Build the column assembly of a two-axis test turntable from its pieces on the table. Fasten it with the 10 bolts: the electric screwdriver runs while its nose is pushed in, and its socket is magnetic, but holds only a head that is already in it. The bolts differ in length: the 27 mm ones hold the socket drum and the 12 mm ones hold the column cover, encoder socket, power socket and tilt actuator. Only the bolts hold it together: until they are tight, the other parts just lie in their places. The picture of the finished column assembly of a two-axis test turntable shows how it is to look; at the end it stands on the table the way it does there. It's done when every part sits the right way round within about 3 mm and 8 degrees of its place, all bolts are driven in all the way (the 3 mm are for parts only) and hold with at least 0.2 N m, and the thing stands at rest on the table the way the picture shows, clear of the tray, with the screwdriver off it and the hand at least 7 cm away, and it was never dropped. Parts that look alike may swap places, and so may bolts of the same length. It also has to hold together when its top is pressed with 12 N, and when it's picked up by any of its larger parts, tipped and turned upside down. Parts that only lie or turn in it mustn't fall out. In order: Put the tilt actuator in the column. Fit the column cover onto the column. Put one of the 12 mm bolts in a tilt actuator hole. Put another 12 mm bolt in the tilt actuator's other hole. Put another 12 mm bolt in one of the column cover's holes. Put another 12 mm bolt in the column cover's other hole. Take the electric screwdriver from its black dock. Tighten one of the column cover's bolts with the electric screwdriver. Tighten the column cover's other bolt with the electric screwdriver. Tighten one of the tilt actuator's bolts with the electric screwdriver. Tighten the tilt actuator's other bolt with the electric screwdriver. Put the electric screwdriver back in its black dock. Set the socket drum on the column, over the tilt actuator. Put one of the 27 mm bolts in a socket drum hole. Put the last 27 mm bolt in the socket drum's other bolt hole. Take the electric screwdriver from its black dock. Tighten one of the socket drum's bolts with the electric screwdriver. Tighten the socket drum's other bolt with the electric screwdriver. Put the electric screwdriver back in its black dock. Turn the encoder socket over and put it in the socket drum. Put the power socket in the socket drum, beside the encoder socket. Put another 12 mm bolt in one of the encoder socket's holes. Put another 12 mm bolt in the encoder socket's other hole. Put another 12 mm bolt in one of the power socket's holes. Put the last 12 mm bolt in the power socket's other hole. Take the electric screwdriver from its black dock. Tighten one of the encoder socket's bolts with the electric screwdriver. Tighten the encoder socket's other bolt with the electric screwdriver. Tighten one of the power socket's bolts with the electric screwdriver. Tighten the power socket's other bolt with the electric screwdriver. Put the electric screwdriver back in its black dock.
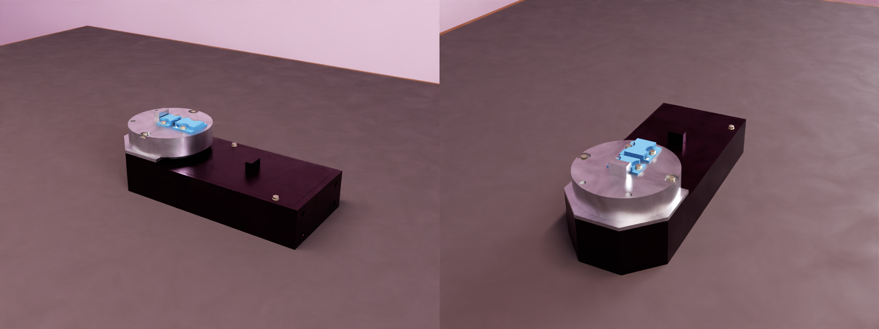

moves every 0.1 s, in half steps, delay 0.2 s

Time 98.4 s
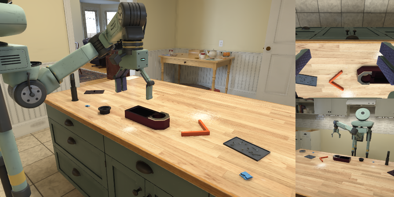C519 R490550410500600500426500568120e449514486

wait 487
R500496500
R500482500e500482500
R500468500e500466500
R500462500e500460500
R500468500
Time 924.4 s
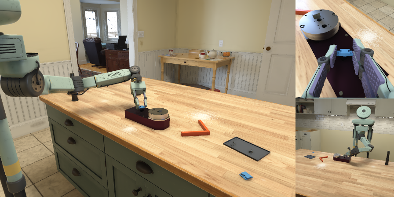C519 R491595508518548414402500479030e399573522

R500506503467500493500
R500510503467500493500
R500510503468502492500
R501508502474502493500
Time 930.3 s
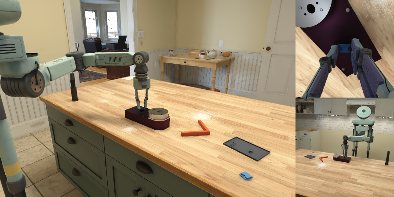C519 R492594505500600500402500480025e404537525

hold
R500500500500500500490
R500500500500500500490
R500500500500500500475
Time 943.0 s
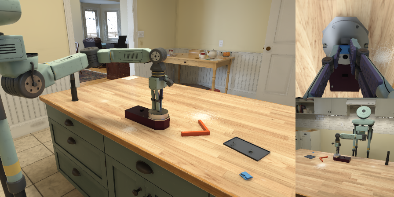C519 R513588487500600501433501426019e427531514

R500508497511500511500
R500506500
R500506500502500503500
hold
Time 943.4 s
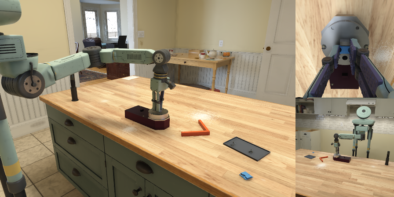C519 R513590486494600506433501426019e431530511

R500502497
hold
R503502498
R503502498498500497500
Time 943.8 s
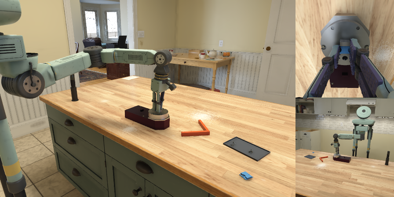C519 R513590486493599508433501426019e432530511

R502502499494500492500
R500502500491500489500
R498502501490500490500
R498502501492500493500
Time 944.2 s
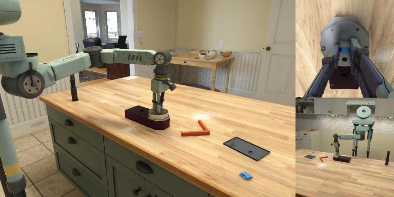C519 R514590486495600506433501426019e431531512

R498502501496500495500
hold
R498502501
R500502500
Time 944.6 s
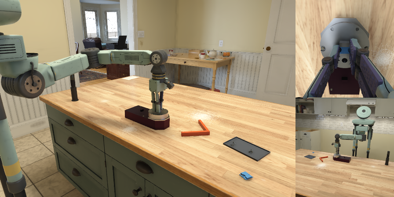C519 R513591486501600501433501426019e427533514

hold
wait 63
R500500500500500500514
R500500500500500500508
hold
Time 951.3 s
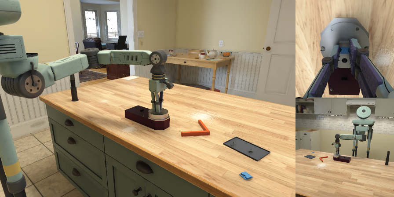C519 R513591486501600501433501426019e427533515

hold
R500500500
R500494500
R500488500
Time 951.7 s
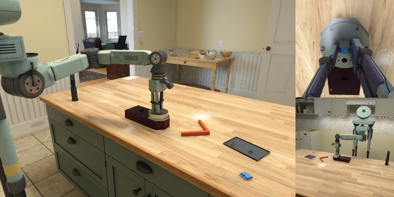C519 R513591486501600501433501426027e427533515

R500482500
R500480500500500500529
R505476491500502500500
R510470477500506500500
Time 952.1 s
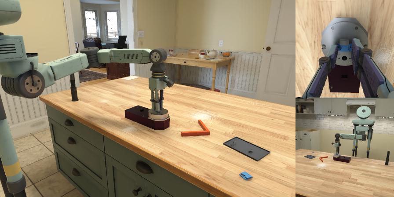C519 R513588486501600501433501426027e427532514

R517468456500510500500
R523468439500514500500
R532472424500516500500
R537476415500518500500
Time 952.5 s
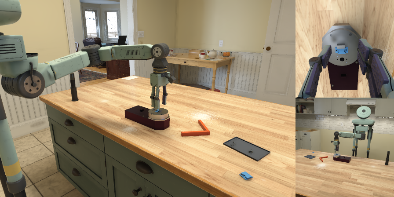C519 R516582479501600500429501430056e430529512

R541486407500520500500
R543496405500520500500
R541508404500520500500
R538520409500520500500
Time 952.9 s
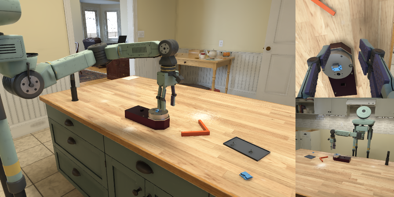C519 R525578459500600500419501441056e445526500

R536538413500520500500
R533552423499518498500
R530562431499514498500
R525564442500512500500
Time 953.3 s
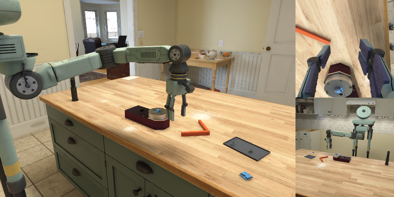C519 R532583442500600501412500452056e453528490

R523560451499510498500
R519550462499508498500
R512536473499506498500
R508524484502504499500
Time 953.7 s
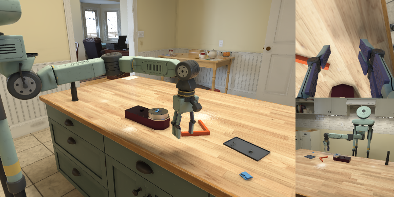C519 R537597430500600500408500460056e462537479

R503514490
R502510493500502500500
R502506496
hold
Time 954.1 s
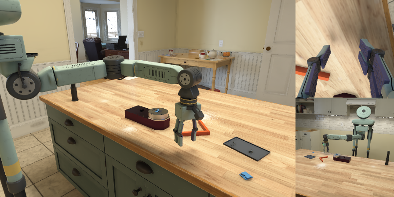C519 R538601427500600501407500462056e463539477

hold
hold
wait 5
B500496500
B500491500
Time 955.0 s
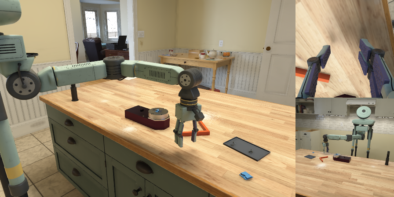C519 R538602427500600500407500462056e463539477

B500484500
B500478500
B501472500
B501467500
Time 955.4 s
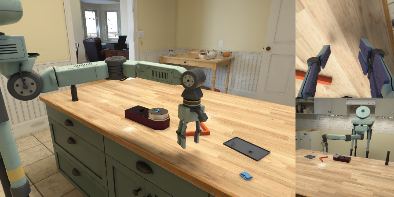C519 R543601423500600500407500462056e468539473

B501464500
B500461500
B500458500
B501458500
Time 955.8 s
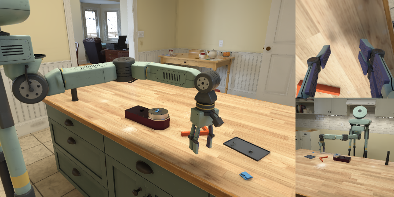C519 R554602413500600500407500462056e479539463

B501458501
B501459501
B500461500
B500464500
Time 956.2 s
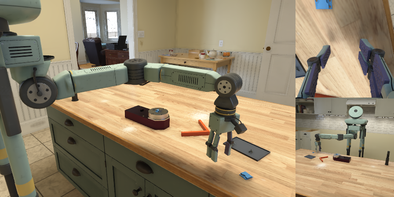C519 R566602403500600500407500462056e489539454

B501467500
B501472500
R500500500 B500478500
B500484500
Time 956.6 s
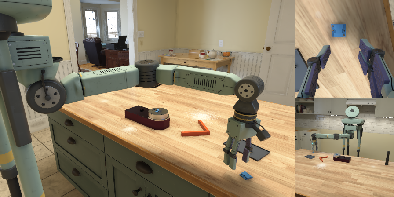C519 R578602392500600500407500462056e502539442

B500490500
hold
hold
hold
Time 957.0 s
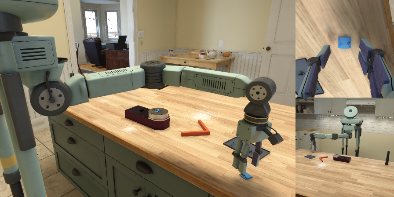C519 R581602388500600500407500462056e506539438

hold
hold
hold
hold
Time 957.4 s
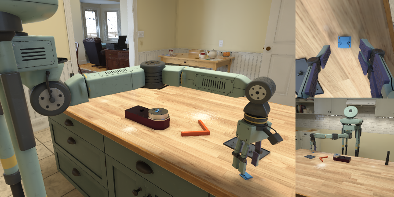C519 R581602389500600500407500462056e506539439

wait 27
R500502500500500500469
R500506500
R500512500
R500516500
R500516500500498500500
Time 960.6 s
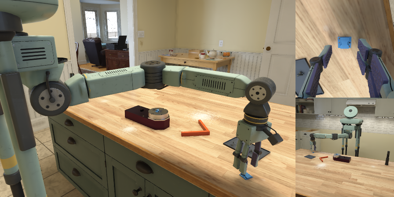C519 R581602389500600500407500462046e506539439

R500516500
R500516500
R500518500
R500516500
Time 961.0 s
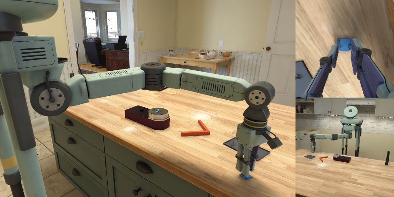C519 R581606389500600500408500462025e506541439

R502512499
R502508499
hold
hold
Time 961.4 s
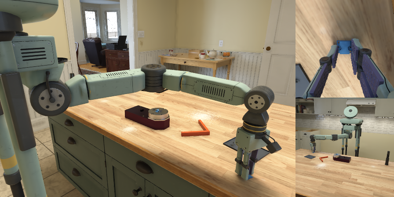C519 R581609388500600500408500461025e506542438

R500500500499500498490
R500500500500500500490
R500500500500500500476
hold
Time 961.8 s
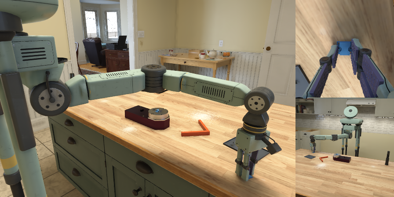C519 R581609388500600500408500462024e506543439

hold
hold
hold
hold
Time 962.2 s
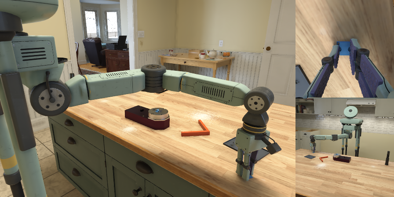C519 R581609388500600500408500462019e506543439

hold
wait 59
R497492505
R494480512500498500500
R487466523
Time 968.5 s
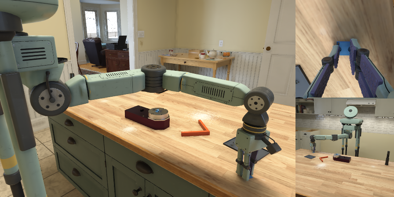C519 R581609388500600500408500462019e506543439

R478458533500496500500
R466448544500494500500
R461440554500492500500
R456434560500492503500
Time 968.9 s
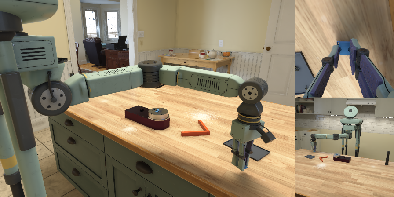C519 R578602394501600500409501459019e503539443

R453432563500492503500
R451432567500492503500
R449434571500492500500
R446444573500492500500
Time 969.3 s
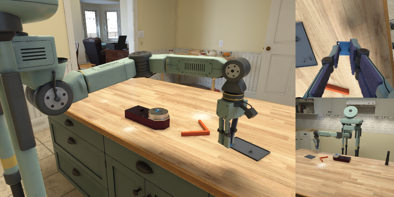C519 R568588406501600500411501454019e494532455

R443454576501490502500
R441466580500490503500
R439476584500490503500
R440488583498490501500
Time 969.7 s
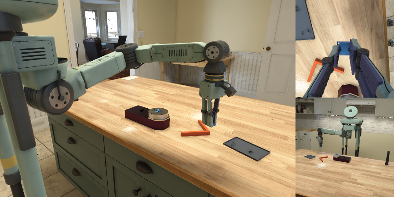C519 R557577422501600501414501449019e481525467

R440498585500490500500
R440502588501488502500
R443502586501488502500
R440504588500490500500
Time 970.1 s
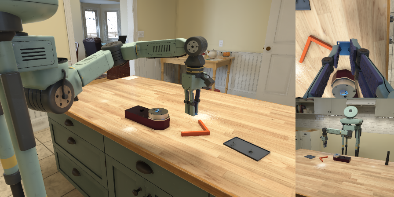C519 R542575442501600500419501441019e460524479

R437506588500490500500e418516529
R437510588500490503500
R439514584500490503500
R440520583500490500500
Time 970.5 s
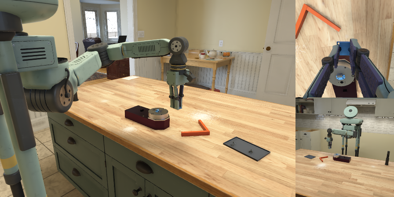C519 R529576461501600500424501435019e442526485

R442522579502490499500
R442526579501490502500
R444528575501490502500
R451530567500492500500
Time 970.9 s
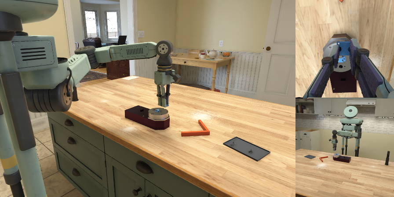C519 R518580476502600500428501431019e430529487

R459528555500492500500
R474520538
R486512524
R493510513
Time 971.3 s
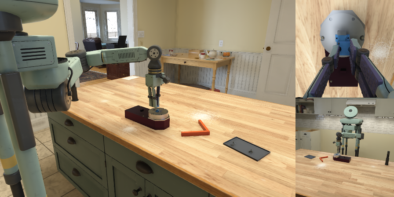C519 R508586489501600500432501426019e418533488

R496508508500498500500
R498506504
R500502500
hold
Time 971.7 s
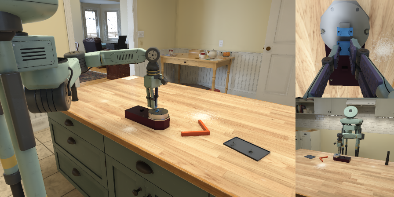C519 R507588491501600500433501426019e417534488

hold
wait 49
R500500500503500500500
R500504500507500505500
R502506499509500508500
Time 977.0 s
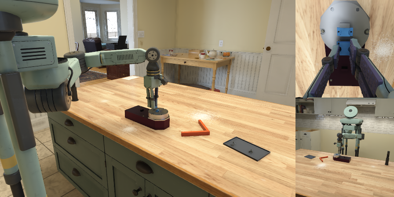C519 R507588491501600501433501426019e417534488

R502508499510500510500
R502510499509500508500
R502508499505500506500
R502506499
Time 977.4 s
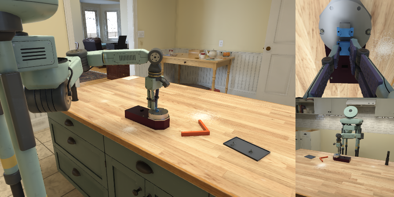C519 R508589491496600507433502426019e419532488

R502506499
R502504499
R502502499
R503502498499500498500
